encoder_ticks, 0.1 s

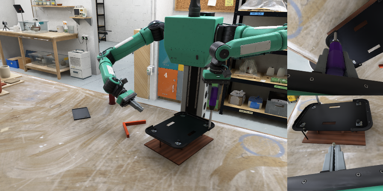R joints 56 39 -74 87 -56 46 -73, 611 -53 127, 0 89 -45, 100 0 0, 2. L joints 105 56 -109 109 -82 82 79, 543 290 248, -4 -2 -100, 46 -89 0, 29. Torso joints 657. Base. Camera 1539 510 650, -80 -47 -38, -51 86 1
2682,2496,1210,3042,1407,2570,1214,2,3240,2680,811,3289,1119,2976,2945,29,657,0,0,2048

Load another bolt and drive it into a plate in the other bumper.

2682,2496,1210,3042,1407,2570,1213,3,3244,2680,815,3288,1124,2982,2944,0,657,0,0,2048
